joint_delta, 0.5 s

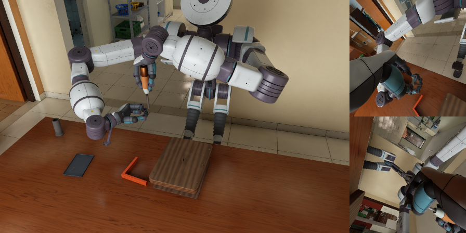R joints 117 58 -105 98 -8 106 -12, 517 -183 243, -34 94 -4, -94 -34 10, 0, tips 24 50 133, 28 66 135, 9 55 83. L joints 125 17 -71 103 -64 79 145, 528 -177 396, 7 2 -100, 55 83 5, 24, tips 22 -34 152, 34 -78 154, 9 -79 154. Torso joints 388. Base. Camera 1537 259 971, -79 -24 -56, -28 96 -2

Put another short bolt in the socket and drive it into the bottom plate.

R520493502407360586465501t501502499i501498499m500500500 L462592498512497514455485t501476492i498510497m500512496 T503 B500500500
